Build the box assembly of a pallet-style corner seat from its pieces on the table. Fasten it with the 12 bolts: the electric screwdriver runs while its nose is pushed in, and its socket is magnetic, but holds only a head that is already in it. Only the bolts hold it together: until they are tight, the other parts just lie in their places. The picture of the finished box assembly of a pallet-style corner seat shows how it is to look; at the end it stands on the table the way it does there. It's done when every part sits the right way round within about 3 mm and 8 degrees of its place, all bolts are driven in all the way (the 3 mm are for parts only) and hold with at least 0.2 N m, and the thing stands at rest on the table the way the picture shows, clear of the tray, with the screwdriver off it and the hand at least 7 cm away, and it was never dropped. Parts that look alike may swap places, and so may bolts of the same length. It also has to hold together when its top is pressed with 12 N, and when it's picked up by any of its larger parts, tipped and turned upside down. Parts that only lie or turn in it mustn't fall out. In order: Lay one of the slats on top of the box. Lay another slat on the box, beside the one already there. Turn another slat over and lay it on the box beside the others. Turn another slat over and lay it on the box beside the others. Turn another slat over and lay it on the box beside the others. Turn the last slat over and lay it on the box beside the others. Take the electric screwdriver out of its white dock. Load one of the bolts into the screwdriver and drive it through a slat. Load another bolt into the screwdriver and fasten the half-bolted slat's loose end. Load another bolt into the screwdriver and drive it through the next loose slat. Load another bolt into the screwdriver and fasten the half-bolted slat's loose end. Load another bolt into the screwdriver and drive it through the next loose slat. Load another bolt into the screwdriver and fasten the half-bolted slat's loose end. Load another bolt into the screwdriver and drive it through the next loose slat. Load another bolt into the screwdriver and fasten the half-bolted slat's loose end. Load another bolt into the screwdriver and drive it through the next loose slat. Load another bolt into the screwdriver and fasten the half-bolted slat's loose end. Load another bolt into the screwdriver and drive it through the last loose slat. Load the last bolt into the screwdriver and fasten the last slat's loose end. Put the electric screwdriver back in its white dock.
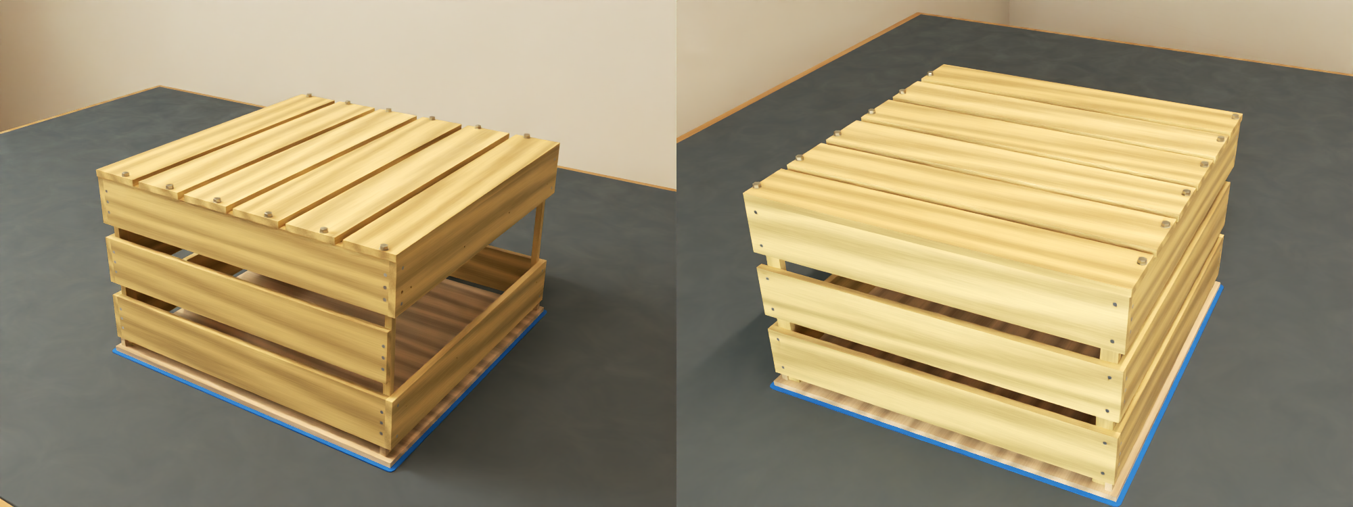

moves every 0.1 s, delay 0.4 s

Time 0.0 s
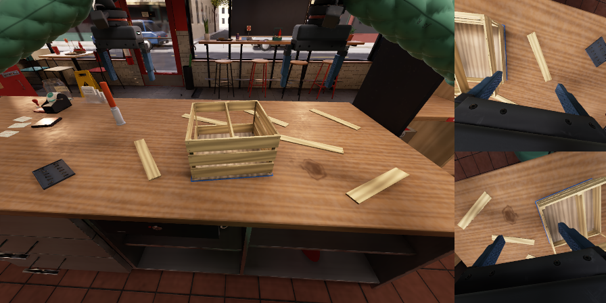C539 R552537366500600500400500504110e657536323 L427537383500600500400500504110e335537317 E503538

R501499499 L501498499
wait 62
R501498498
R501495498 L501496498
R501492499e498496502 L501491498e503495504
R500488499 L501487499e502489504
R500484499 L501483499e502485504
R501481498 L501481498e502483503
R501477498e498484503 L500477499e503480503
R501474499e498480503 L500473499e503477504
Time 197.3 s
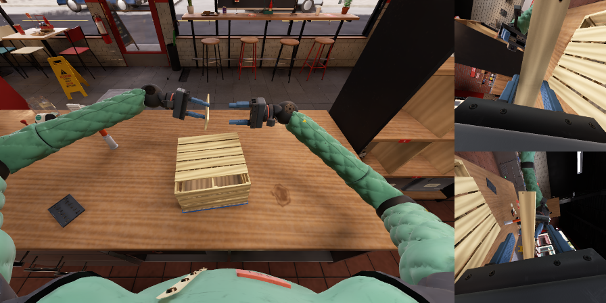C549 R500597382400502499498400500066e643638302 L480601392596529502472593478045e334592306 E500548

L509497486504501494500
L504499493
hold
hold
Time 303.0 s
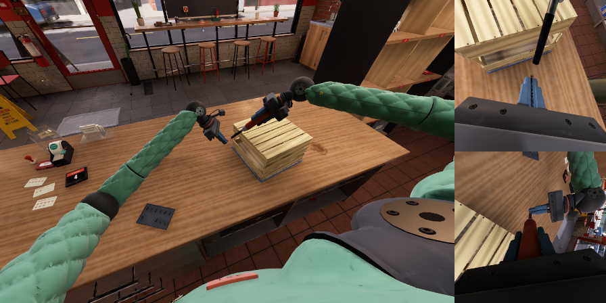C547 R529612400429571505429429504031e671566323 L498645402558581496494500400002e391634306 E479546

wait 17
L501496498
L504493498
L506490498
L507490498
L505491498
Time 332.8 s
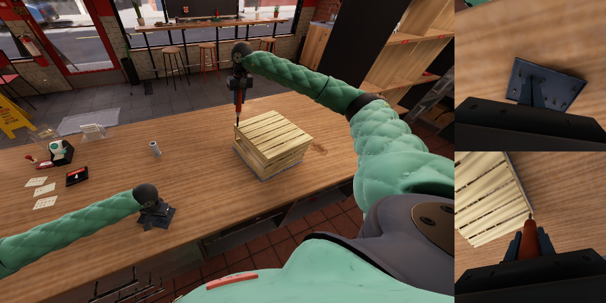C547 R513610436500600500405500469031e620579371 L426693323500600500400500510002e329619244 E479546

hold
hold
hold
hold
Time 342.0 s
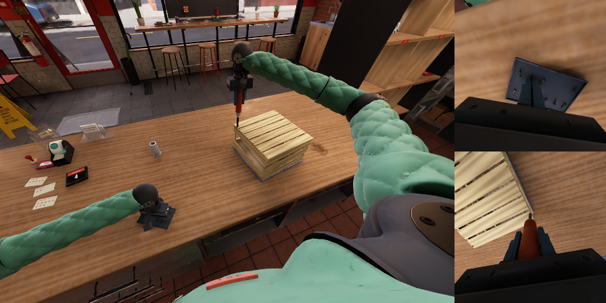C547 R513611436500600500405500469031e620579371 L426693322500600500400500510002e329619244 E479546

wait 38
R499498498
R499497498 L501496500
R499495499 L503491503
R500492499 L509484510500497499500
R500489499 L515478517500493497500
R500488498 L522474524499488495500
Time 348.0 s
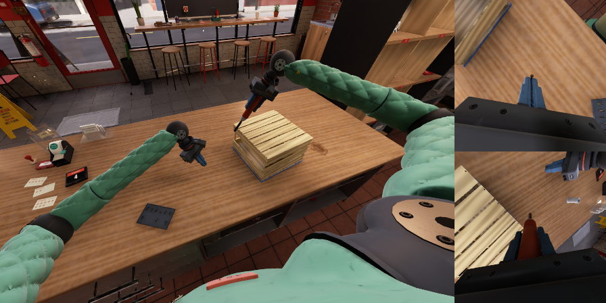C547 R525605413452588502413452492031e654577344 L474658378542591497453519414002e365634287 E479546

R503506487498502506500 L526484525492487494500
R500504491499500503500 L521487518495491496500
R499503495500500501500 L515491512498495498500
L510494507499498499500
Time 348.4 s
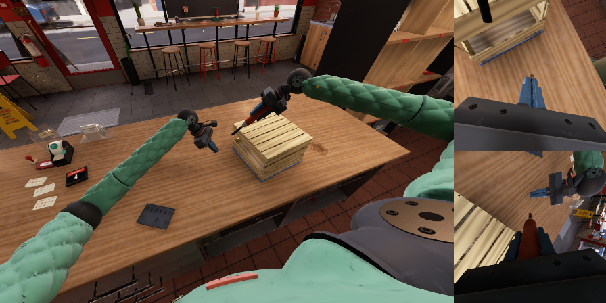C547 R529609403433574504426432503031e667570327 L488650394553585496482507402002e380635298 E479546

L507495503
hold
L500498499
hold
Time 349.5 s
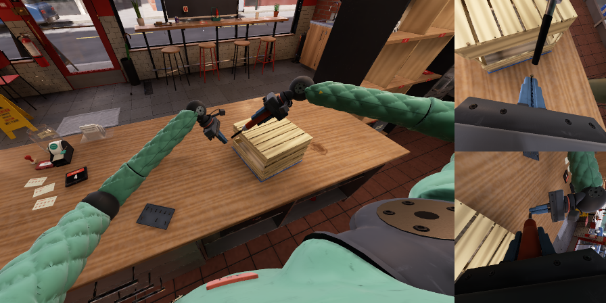C547 R529612400430571504429430504031e670568323 L498645402558582496493500400002e391634306 E479546

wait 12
L500497499
L503494499
L506492499
L507491498
L507491498
L505492499
L503493499
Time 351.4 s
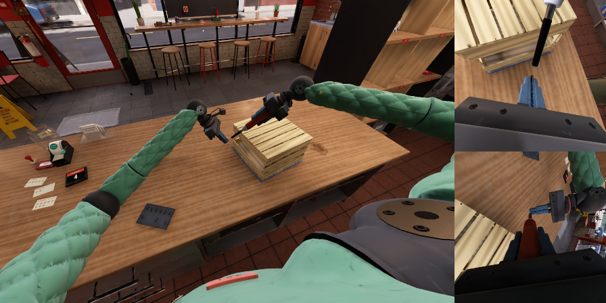C547 R529612400430571504429430504031e670568323 L498644402558582496493500400002e392634307 E479546

L502495499
L502495498
L503495498
L504494499
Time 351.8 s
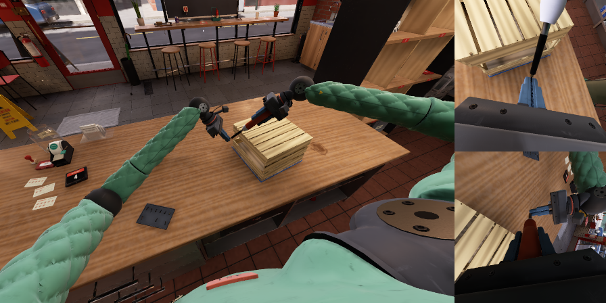C547 R529612400430571504429430504031e670568323 L501641402558582496493500400002e393633309 E479546

L504493499
R498499498500500501500 L504493498
L503494497
hold
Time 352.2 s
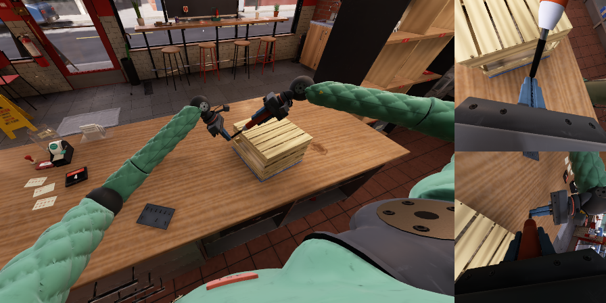C547 R530612400430571504429430504031e670568323 L502640402557582496494500400002e394632309 E479546

L502494498
hold
L501495499
L502496500
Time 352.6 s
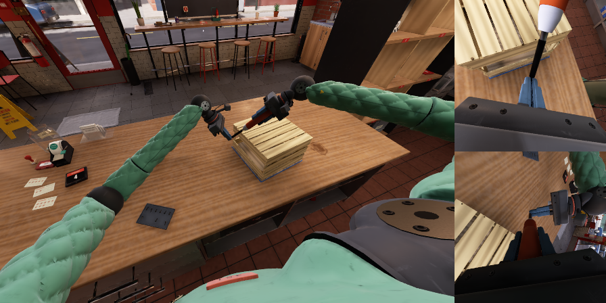C547 R530611400429571504429429504031e671567322 L503639402557582496494500400002e395632310 E479546

hold
L503497498
hold
R497499498 L502497497
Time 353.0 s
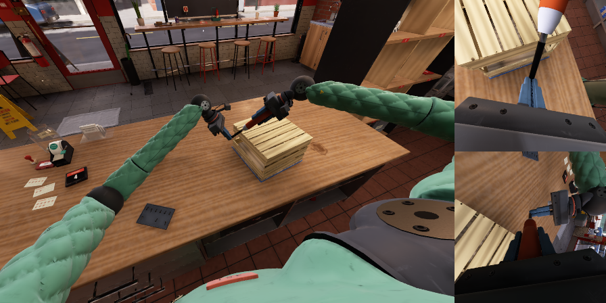C547 R530611400429571504430429504031e671567322 L503639402557582496493500400001e395632310 E479546

L499497498
L498498499
L498499499
hold
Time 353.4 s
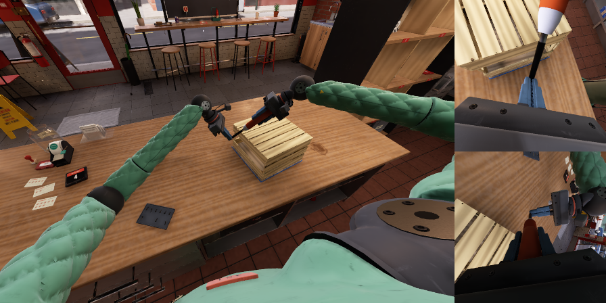C547 R530612400430571504429430504031e671567323 L503639402557582496493500400002e395632310 E479546

hold
L499498499
hold
hold
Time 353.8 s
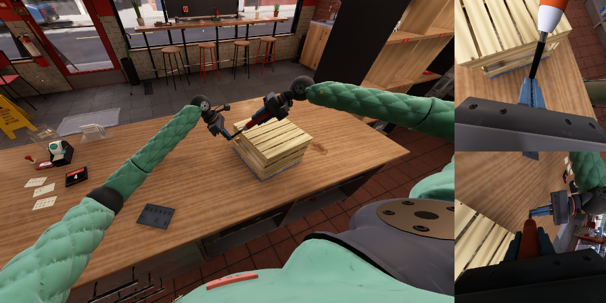C547 R530612400429571504429429504031e671567323 L503639402557582496493500400002e395632310 E479546

L500498498
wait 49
L500499499500500500515
Le503496504
hold
hold
hold
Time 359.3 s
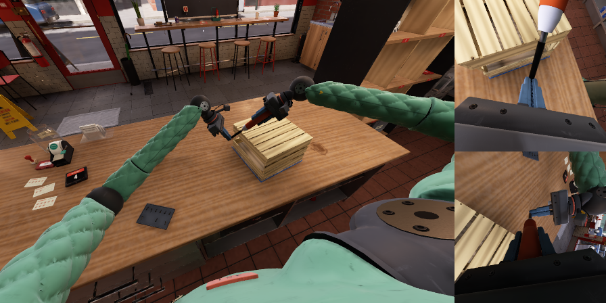C547 R529612400429571504429429504031e670568323 L503639402558582496493500400002e394632309 E479546

R501496499 L498499498
R503494499 L496501498
R506492501 L492503495
R510490506501500499500 L488506491501501500500
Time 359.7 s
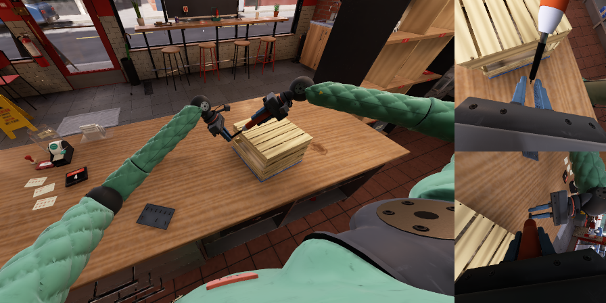C547 R529612400429571504430429504031e670568323 L503640402557582496493500400017e394632310 E479546

R516489514500500496500 L481510484504504502500
R521489522500500493500 L475513478506508503500
R527490532500500490500 L467516472508513505500
R531492538500500487500 L464517467510517506500
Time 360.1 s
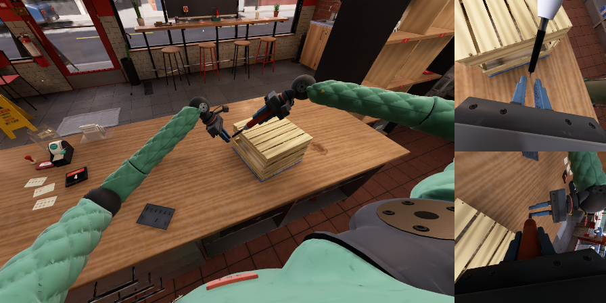C547 R531610401429571504429429504031e671567322 L500641401557582496493500400017e393632309 E479546

R533492542499500484500e481513528 L462518464512520507500
R533491543499500483500 L462518464512522508493e464495477
R534490545500499482500 L461518463512523508500
R534491544500499482500 L461516463511523508500
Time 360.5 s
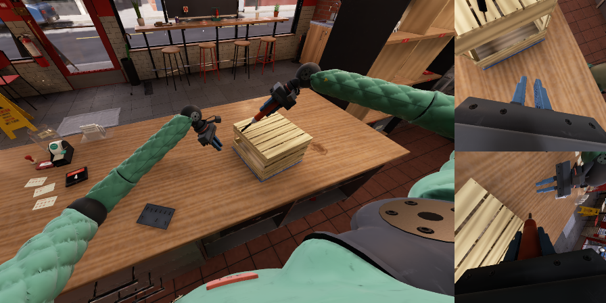C547 R542607413439579504421439504031e670567324 L489648391552585497479509403017e383635301 E479546

R533495543499500482500 L462519461510523508500
R533493544499500482500 L461518462509524509500
R533494543500499482500 L460519462508524509500
R531494540500499484500 L461518463508524508500e469486474
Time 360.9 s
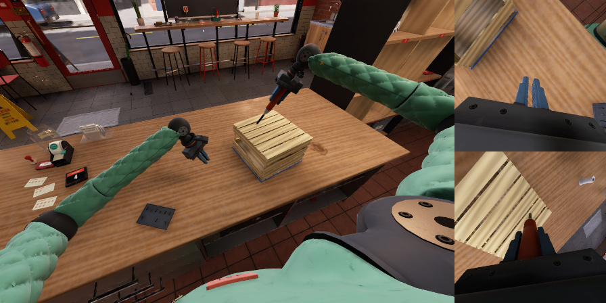C547 R556605432460592502408460504031e663570334 L473656376541591498447522418009e366633289 E479546

R527496536500500486500 L461518462507525508500
R524497531500500489500 L460519462506525509500
R518499523500500493500 L462519462505525509500
R512500516500500496500 L463519463504525509500
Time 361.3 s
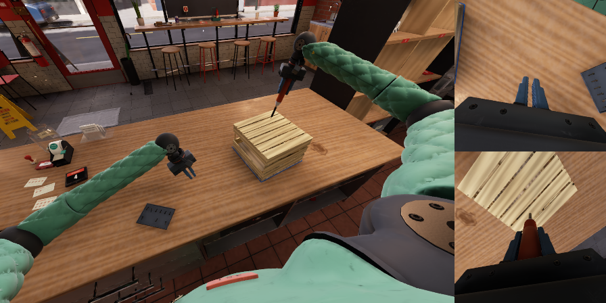C547 R571603451485599501401485503031e652572346 L457665360529596498420523444009e352630276 E479546

R507500510 L463519462504525509500
R504499505 L464519463503524508500e479484474
R501498501501500499500 L467519467502521507500
L470518472501517506500
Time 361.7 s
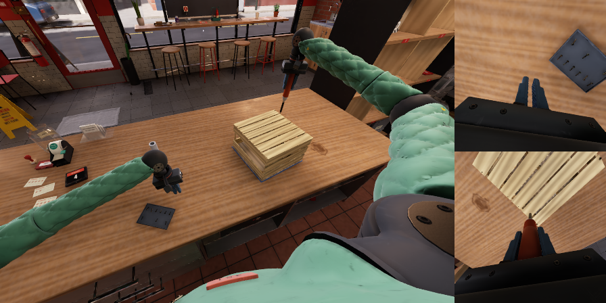C547 R580603464498600500400498503031e645572354 L441673344516599499403515480009e339624262 E479546

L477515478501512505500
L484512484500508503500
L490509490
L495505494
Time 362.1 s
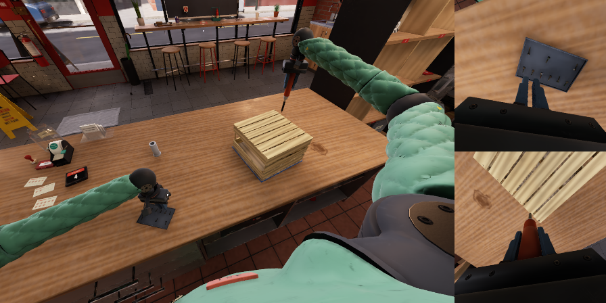C547 R582604466500600500400500503031e643572356 L427682329504600500401504514009e329617249 E479546

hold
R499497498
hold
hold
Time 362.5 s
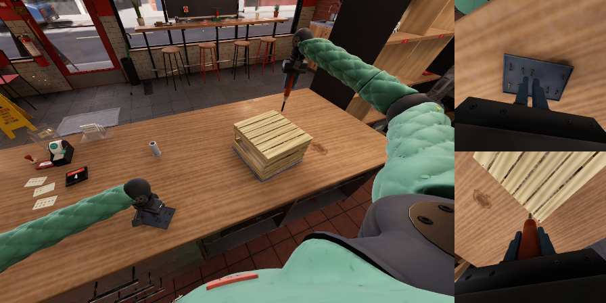C547 R582604467500600500400500503031e643572356 L421687324501600500403501524009e326615242 E479546

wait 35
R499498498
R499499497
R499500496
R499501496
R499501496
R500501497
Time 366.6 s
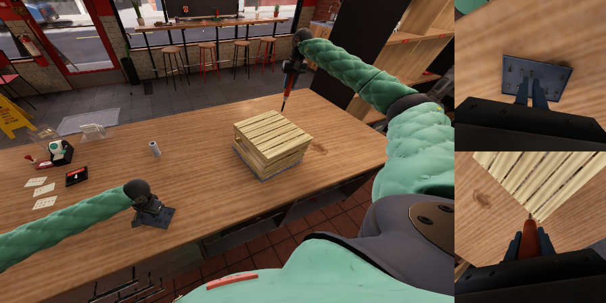C547 R582604466500600500400500503031e643572356 L420687323501600500403501523009e325615241 E479546

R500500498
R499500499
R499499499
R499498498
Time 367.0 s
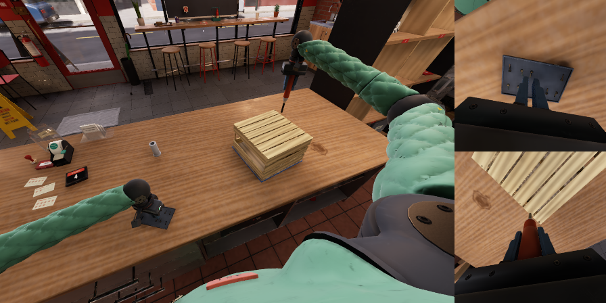C547 R582606465500600500400500503031e644573355 L420687323501600500403501523009e325615241 E479546

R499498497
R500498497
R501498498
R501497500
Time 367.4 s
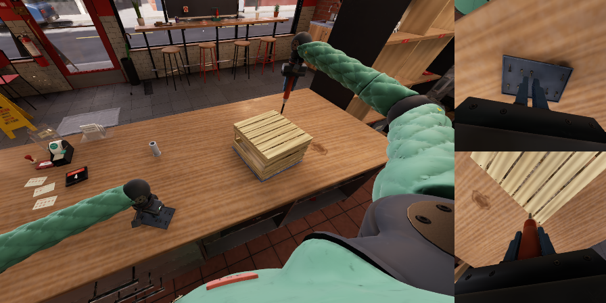C547 R582607466500600500400500503031e644573355 L420687323501600500403501523009e325615241 E479546

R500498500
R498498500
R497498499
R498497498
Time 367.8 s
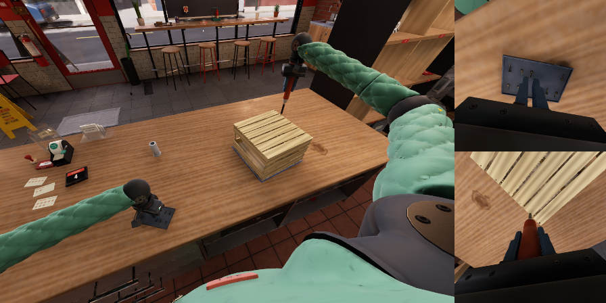C547 R582608465500600500400500503031e644573355 L420687323501600500403501523009e325615241 E479546

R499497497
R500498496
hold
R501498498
